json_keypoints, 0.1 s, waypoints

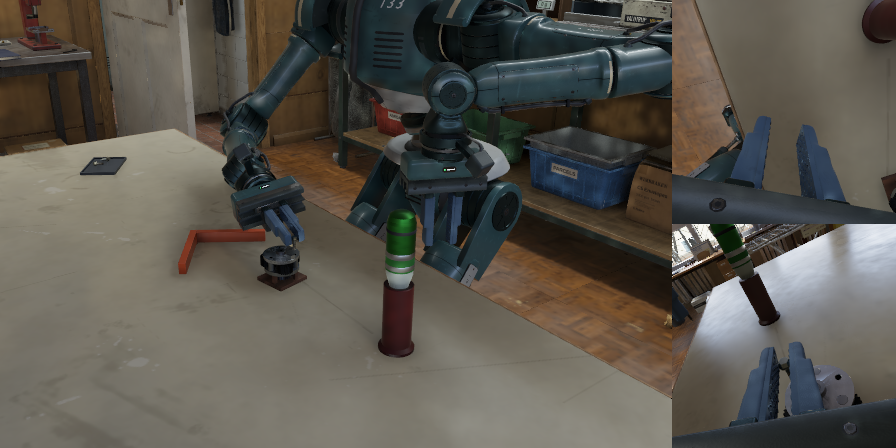R 434 212 79, 14 97 -20, 97 -17 -15, 11. L 298 390 108, -1 0 -100, 90 -44 -1, 24. Base. Camera 926 1011 499, -54 -75 -40, -81 58 0
{"right": {"points": [417.0, 95.6, 103.0, 418.9, 214.6, 81.1, 448.7, 209.3, 76.4]}, "left": {"points": [299.4, 390.4, 227.9, 317.6, 380.7, 107.7, 278.3, 400.1, 108.2]}, "base": [0.0, 0.0, 0.000]}

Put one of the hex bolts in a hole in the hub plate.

{"right": {"points": [417.7, 95.1, 97.2, 421.1, 213.7, 75.0, 448.1, 208.9, 70.7]}, "left": {"points": [299.2, 389.2, 227.9, 317.5, 380.5, 107.6, 278.3, 400.1, 108.2]}, "base": [0.0, -0.9, 0.000]}
